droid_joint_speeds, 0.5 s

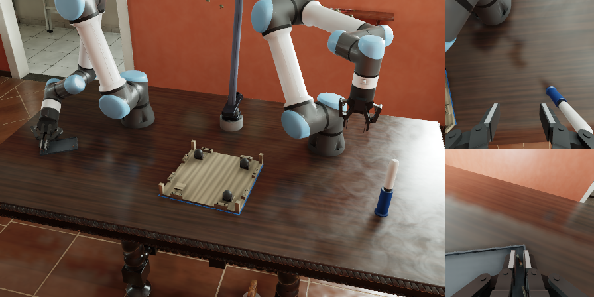R joints -93 16 148 136 34 48, 378 -692 28, 84 22 -50, 33 -93 14, 10. L joints -46 -35 124 89 90 -51, 329 504 276, 0 0 -100, 9 100 0, 56. Camera 1724 401 1075, -80 -20 -56, -25 97 1

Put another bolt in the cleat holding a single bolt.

[0.00, -0.02, -0.02, -0.12, 0.04, 0.04, 0.88, 0.00, 0.00, 0.00, 0.00, 0.00, 0.00, 0.35]
